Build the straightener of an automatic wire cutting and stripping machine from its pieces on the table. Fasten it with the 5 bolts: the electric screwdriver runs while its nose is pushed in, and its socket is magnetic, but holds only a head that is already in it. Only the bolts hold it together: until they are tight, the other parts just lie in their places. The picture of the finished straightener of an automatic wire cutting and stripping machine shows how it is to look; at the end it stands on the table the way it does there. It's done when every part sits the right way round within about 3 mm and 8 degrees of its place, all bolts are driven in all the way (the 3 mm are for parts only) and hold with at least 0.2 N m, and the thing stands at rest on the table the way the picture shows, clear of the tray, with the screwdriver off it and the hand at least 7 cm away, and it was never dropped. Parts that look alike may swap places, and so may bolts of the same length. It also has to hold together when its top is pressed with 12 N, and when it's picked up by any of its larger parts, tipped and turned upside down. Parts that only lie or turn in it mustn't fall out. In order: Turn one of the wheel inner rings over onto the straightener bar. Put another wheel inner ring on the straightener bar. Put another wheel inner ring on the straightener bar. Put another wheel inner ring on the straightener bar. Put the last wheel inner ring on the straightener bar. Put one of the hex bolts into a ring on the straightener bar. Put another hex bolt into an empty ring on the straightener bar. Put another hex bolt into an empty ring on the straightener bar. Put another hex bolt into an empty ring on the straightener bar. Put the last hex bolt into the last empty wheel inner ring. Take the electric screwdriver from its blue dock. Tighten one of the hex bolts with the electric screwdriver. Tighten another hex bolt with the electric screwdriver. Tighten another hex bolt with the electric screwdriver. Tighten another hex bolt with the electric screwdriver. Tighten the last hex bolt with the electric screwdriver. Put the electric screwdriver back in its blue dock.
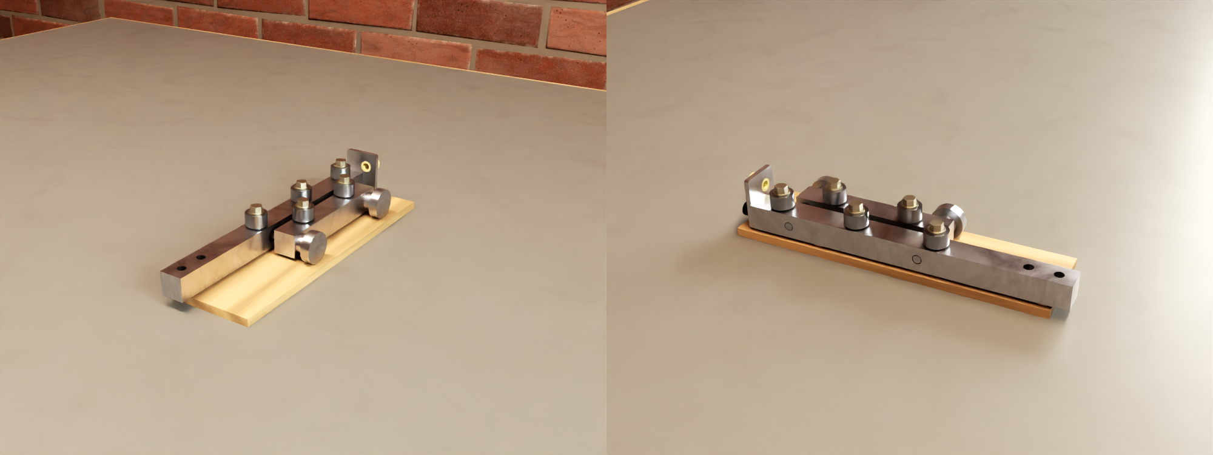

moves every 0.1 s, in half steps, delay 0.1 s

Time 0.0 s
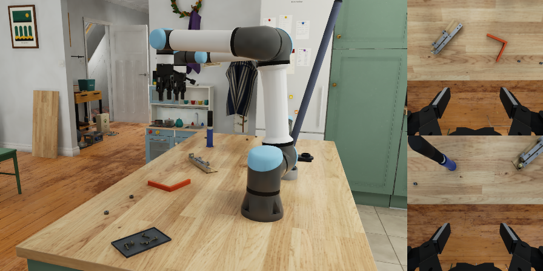C512 R464554746500600500472500404085 L457541626500600499472499404085

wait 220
R502500506
R511504522
R522510539
R529524553
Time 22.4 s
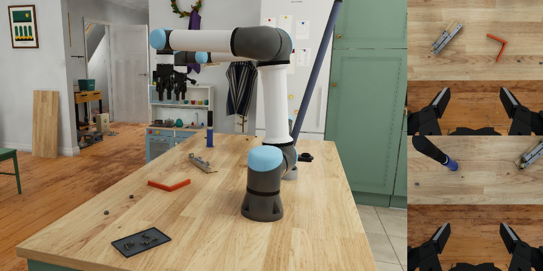C512 R465555749500600500472500404085 L457541626500600499472499404085

R534538564500500500460
R534552570500500500460
R538558575500500500460
R538564575502500499482
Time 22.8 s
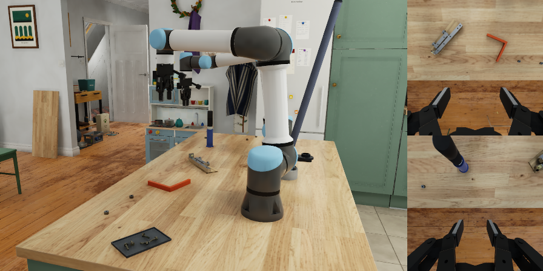C512 R474566765500600499472499404040 L457541626500600499472499404085

R538564575
R539562573
R540562574
R538562573
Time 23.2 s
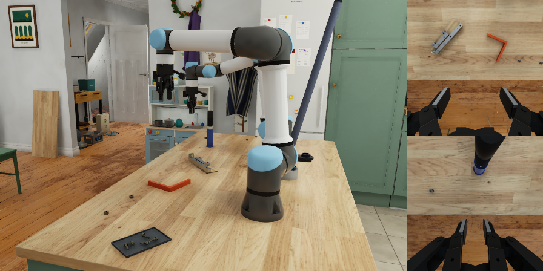C512 R481578780500600500472500404030 L457541626500600500472499404085

R535562572
R538560573
R540562574
R537562571
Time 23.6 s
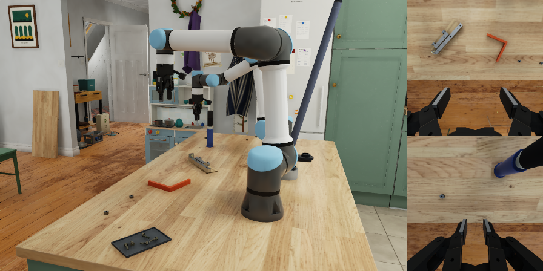C512 R491593798500600500472500404030 L457541626500600500472499404085

R534564570
R533564567
R531560561
R528558554
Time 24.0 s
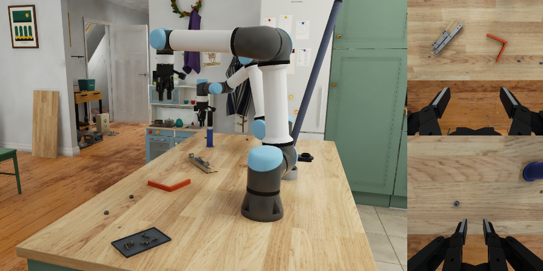C512 R498607812500600500472500404030 L457541626500600499472499404085

R521552543
R518544534
R515536526
R510528520
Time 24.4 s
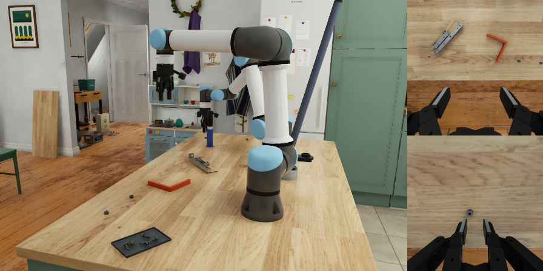C512 R502616820500600500472500404030 L457541626500600499472499404085

R506520515
R503510507
hold
hold
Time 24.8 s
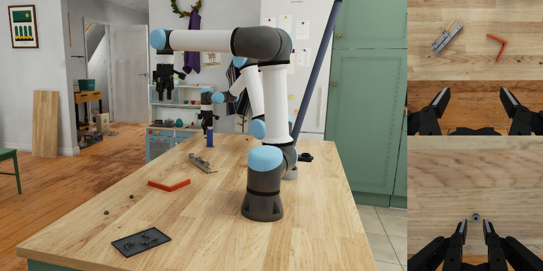C512 R503619822500600501472501404030 L457541626500600499472499404085

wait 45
R500504500
R500514500
R499520498498500501500
R499520498
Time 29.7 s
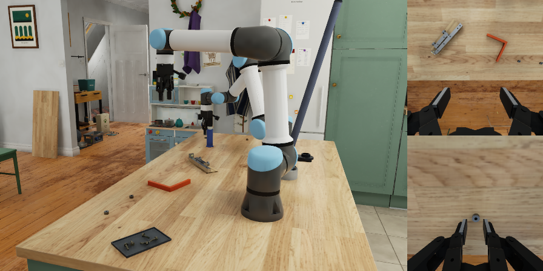C512 R503620822500600501472501404030 L457541626500600499472499404085

R500516500
R500514500
R500510500
hold
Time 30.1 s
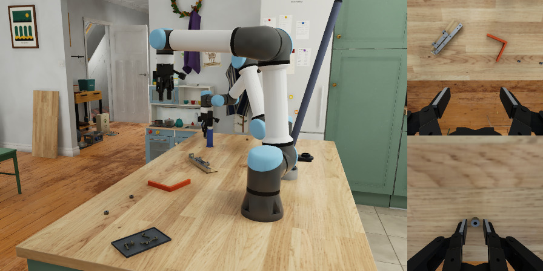C512 R503624822500600500472500404030 L457541626500600499472499404085

R500502500500500500470
hold
hold
hold
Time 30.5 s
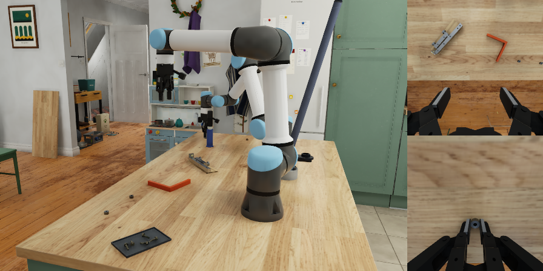C512 R503625822500600500472500404016 L457541626500600499472499404085

hold
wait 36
R499494496
R497478488
R497458475498500501500
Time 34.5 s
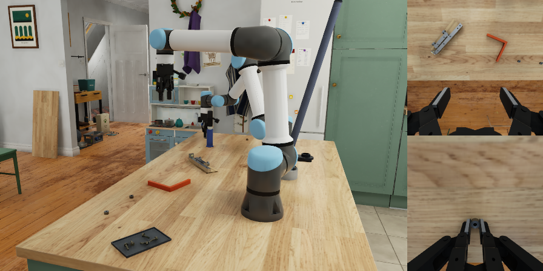C512 R502623821500600500472500404015 L457541626500600499472499404085

R494438462490498497500
R491428450481496495500
R489424433472494494500
R489428423467494494500 L504500505
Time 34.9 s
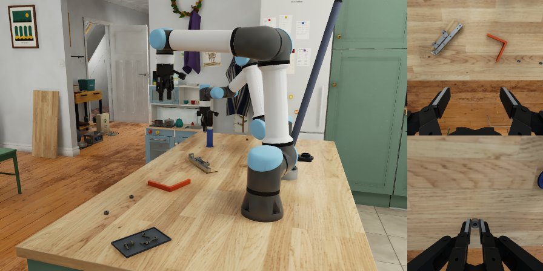C512 R501609810502599488474489404015 L457541626500600499472499404085

R485432413464494491500 L514504520
R485438407461494489500 L526508539504504505500
R483442403458496486500 L532512554515516516500
R483446401457496485500 L534514558524526527460
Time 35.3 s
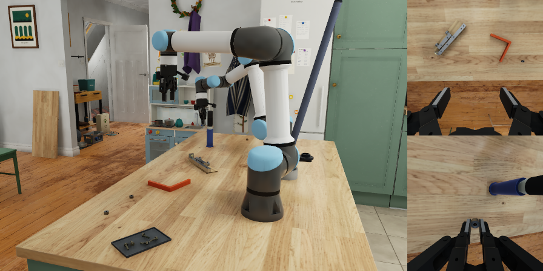C512 R498597793509594468477470407015 L461543632497600502469501405085

R483450401456498481500 L535516555528530534460
R483452401455498479500 L532514550529532536460
R480454400454500477500 L531512546530534538462
R479456399456502475500 L527512541529532540500
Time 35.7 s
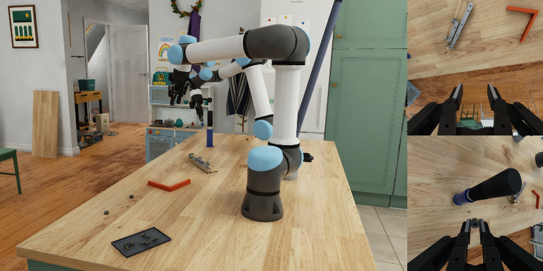C512 R494585770523576439471445421015 L468546645474593526445508417046

R477456399457502472500 L528510538529532540500
R477456397460502469500 L528510538529532540500
R477456399463504467500 L525510537527532541500
R478458401465506466500 L524512538526532544500
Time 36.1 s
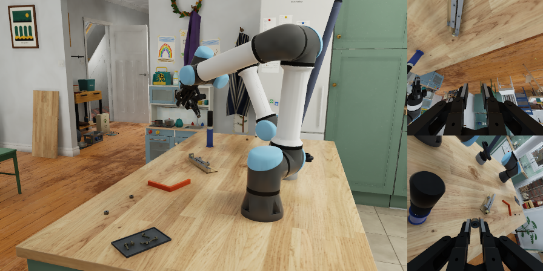C512 R490576750534554423459435436015 L473548652460578548427505432026

R478458401467506466500 L524512538524530544500
R478460401470506467500 L525512537524530544500
R480458400474506467500 L526510539524528544500
R481458398478506466500 L527510541525528546500
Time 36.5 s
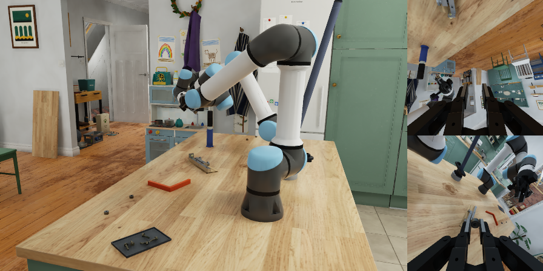C512 R486567729540527413441435452015 L479551660452554569415489449026

R484460399481506469500 L528510543525526548500
R487464406485506472500 L528512545525524548500
R489470418489506477500 L528512549525524548500
R494476429491504482500 L527512552525522546500
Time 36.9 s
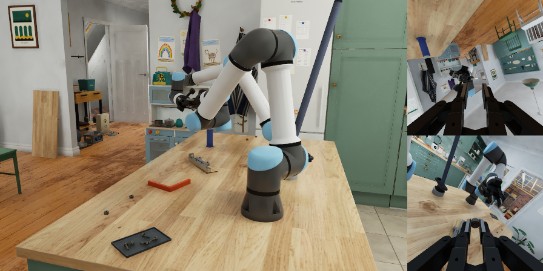C512 R483558708541508409427444461015 L485552670452524584414467461026

R500482440492504486500 L522512551522518539500
R505488448496502489500 L514508546516512530500
R506494461498502494500 L502504538511506517500
R506498472 L496504527
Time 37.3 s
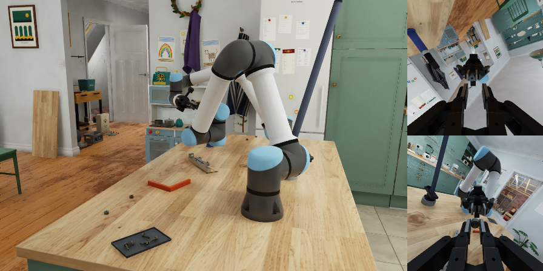C512 R483555696540501408421450465015 L489555680458502591420451465026

R504498488 L494502513
R503500497 L499500503501502502500
hold
L500500500
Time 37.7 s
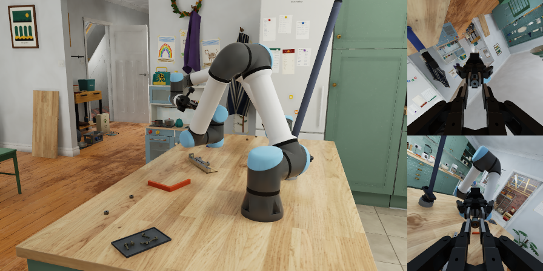C512 R484555693540501408421450465015 L488555682459500591421450465026

hold
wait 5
L498500505
L495500510
L495502515
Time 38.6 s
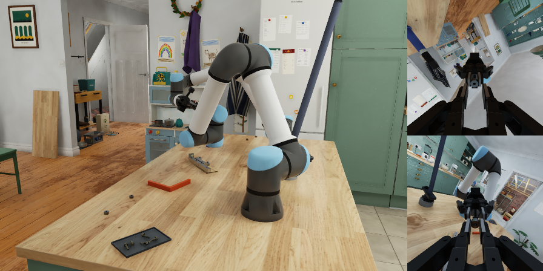C512 R484555693540501408421450465015 L488555683460500591421450465026

L493500516
L495500515
L495502510
L497502508
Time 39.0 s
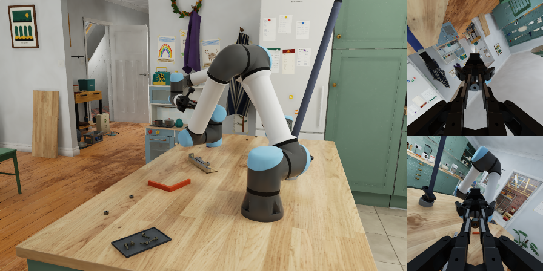C512 R484555693540501408421450465015 L486555687460500591421450465026

hold
L501500502502500499474
hold
hold
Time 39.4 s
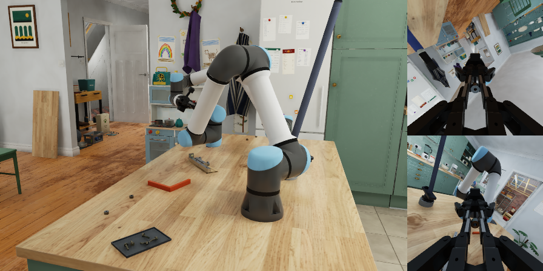C512 R484555693540501408421450465015 L486555687460500591421450465016

hold
hold
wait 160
R500500500499500498514
R500500500499500498512
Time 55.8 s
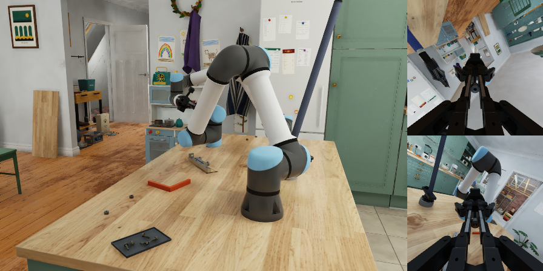C512 R484555693540501408421450465016 L486555687460500591421451465015

R500500500500500500500
hold
R500500511 L502500493
R497500531 L508502482
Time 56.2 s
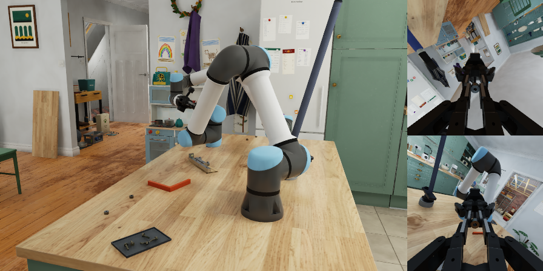C512 R484555693540500408421450465028 L486555687460500591421451465015

R506500554501502504500 L509514475495500498500
R525500570504502511500 L506532478489498494500
R548500578507504517503 L502544484482498488500
R565502582510504520500 L498548490478496483500
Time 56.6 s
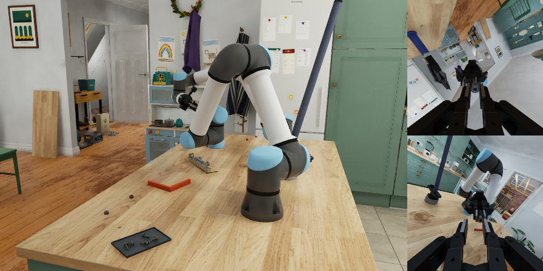C512 R489555708538505407423445466031 L488561682459508591419452467015

R571502582515504522500 L497548493473496481500
R574504583518506523500 L498546494470494479500
R576510579520506524500 L496540495471494481500
R578520579525506526500 L497538497471496481500
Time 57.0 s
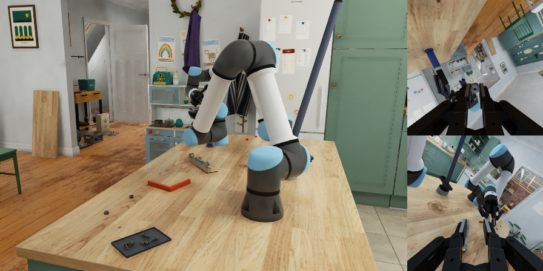C512 R505556726530521407431437463031 L487571681458531586413458473015

R576528573529508525500 L499536496471496481500
R575538571531508524500 L499534496471496481500
R572548568535508523500 L498534494469496482500
R570554569538510520500 L499532496469496482500
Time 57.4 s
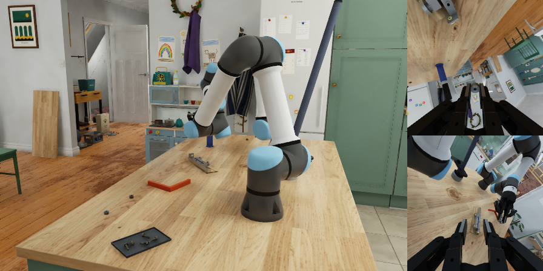C512 R521564741518544412440434455031 L486579680462553576409465479015

R567556572542510518500 L499532496470496484500
R564558574543512515500 L497532497470498484500
R559558573546512512500 L499530496472498483500
R557560574546514508500 L499530496472498483500
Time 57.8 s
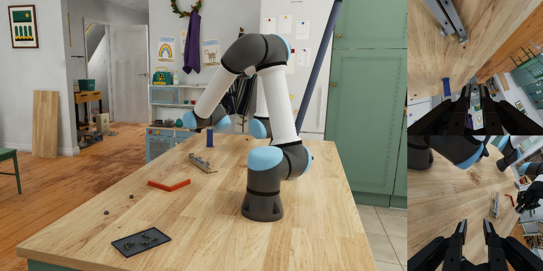C512 R533575755505566425442441444031 L486585680468570564406472484015

R556560577545516506500 L499530496470498484500
R557560579546516503500 L499530496470498484500
R559558578547516499500 L499530496471498486500
R558556576543518496500 L500532496471500486500
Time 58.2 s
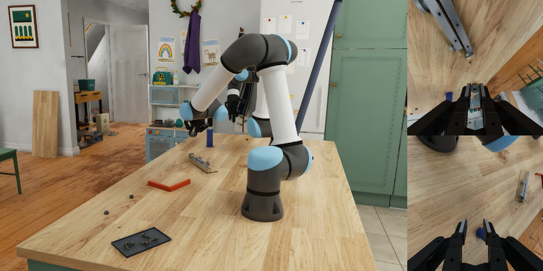C512 R546588772495586449437457435031 L485592679476586546403480487015

R559558578543520494500 L499534496471500486500
R559562578542518492500 L499534496470500484500
R556562577538518492500 L499534498471500486500
R553560574533518491500 L497538499471500486500
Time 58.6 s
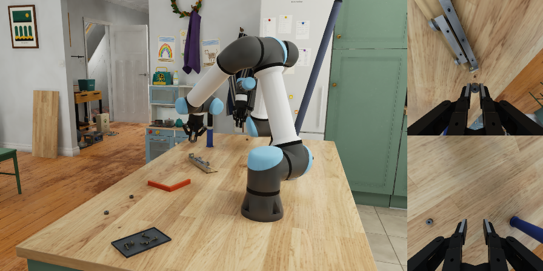C512 R558601788493597475426478436031 L485599678487596526401489491015

R551556568529516491500 L497540497471500486500
R547550559524512490500 L499540496473502487500
R539542549520510492500 L499536496479502489500
R531538541517508493500 L499534496484500491500
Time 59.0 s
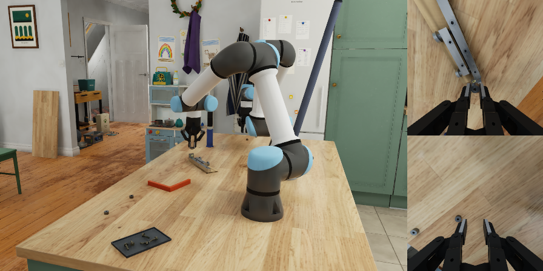C512 R569613802497600493419494442031 L485608678497600506400497493015

R527532535511506496500 L499528496490500495500
R519526527 L499522496
R511514517504500499500 L499514498
R505506507
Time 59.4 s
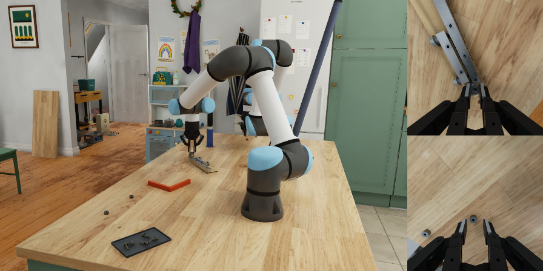C512 R574619809499600499417499445031 L484613677500600500400500493015

L500502500
hold
hold
hold
hold
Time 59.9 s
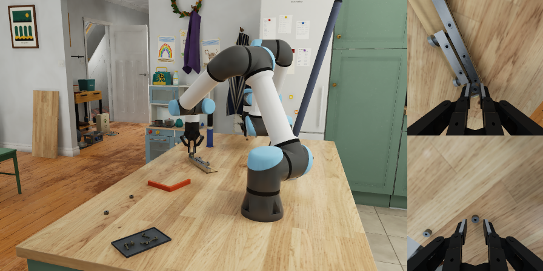C512 R574619809500600500417500445031 L484614677499600500400499493015

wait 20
L499508498
L499514496
L500516496
L501512497
L499510498
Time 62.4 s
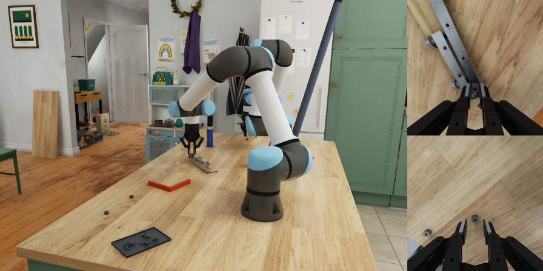C512 R574619809500600500417500445031 L484616676500600500400499493015

L499508498
hold
L500502500500500500514
L500500500500500500507
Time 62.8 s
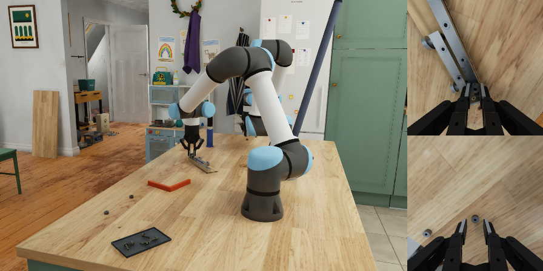C512 R574619809500600500417500445031 L484618676499600500400499493015

hold
hold
hold
hold
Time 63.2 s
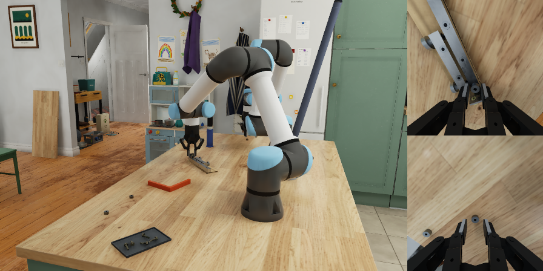C512 R574619809500600500417500445031 L484618676499600500400499493023

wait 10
R500502500
R499510503
R497518503
R497522503
R499518503
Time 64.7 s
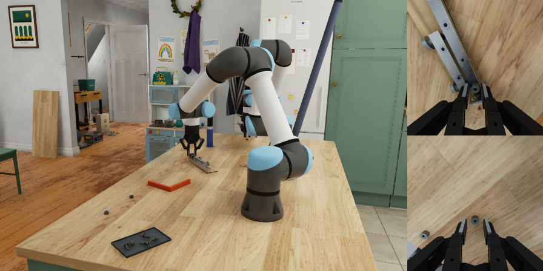C512 R574622810500600500417500445031 L484618676499600500400499493023

R499516503
R499510503
R500506500
R500504500500500500470
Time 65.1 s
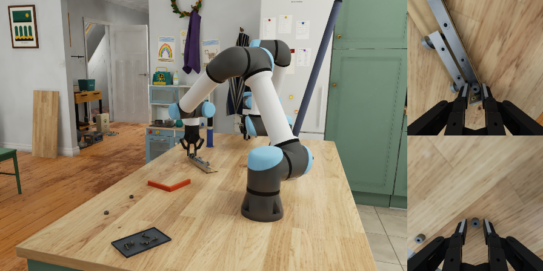C512 R574625810500600500417500445031 L484618676499600500400499493023

hold
hold
hold
hold
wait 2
